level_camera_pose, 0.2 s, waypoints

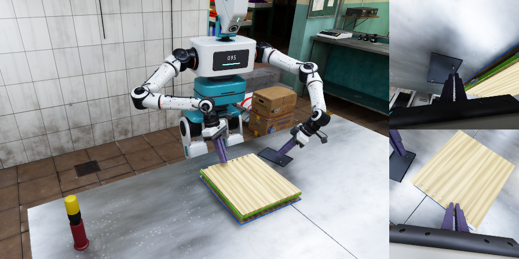R 141 721 1063, 31 93 -21, -55 0 -83, 6. L 417 748 1154, -52 84 16, -30 0 -95, 6. Base. Camera 1555, 1 47 88, 100 -2 0
R535680516531593479445500417006 L604687538448584516470500405006 B500500500

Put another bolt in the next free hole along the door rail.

R535681516531593479445500417005 L604691539448584516471500404008
